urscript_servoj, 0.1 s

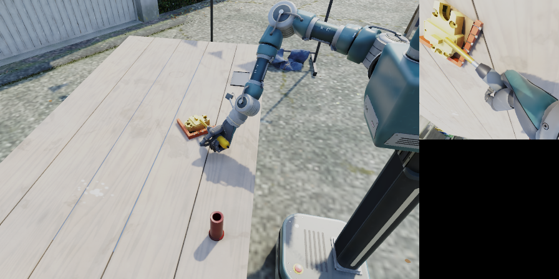R joints 98 30 -140 103 17 -27 -84, 600 -39 825, 81 55 -21, -15 -15 -98, 0, tips 14 46 122, 17 54 124, 6 42 75, -10 39 72, -22 38 70. Torso joints 674. Base. Camera 422 677 1538, 15 -71 -69, -98 -20 -1
servoj([1.7065, 0.5182, -2.4383, 1.8041, 0.2902, -0.4692, -1.4699])
rq_move(255)
set_thumb([0.014, 0.046, 0.122])
set_index([0.017, 0.054, 0.124])
set_middle([0.006, 0.042, 0.075])
set_ring([-0.010, 0.039, 0.072])
set_little([-0.022, 0.038, 0.070])
set_torso([0.674])
set_base([0.000, 0.000, 0.0000])

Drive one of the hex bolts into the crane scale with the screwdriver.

servoj([1.7454, 0.5292, -2.4306, 1.8430, 0.3530, -0.4788, -1.5140])
rq_move(254)
set_thumb([0.020, 0.072, 0.107])
set_index([0.023, 0.025, 0.108])
set_middle([0.006, 0.042, 0.071])
set_ring([-0.010, 0.040, 0.067])
set_little([-0.021, 0.039, 0.060])
set_torso([0.664])
set_base([0.000, 0.000, 0.0002])
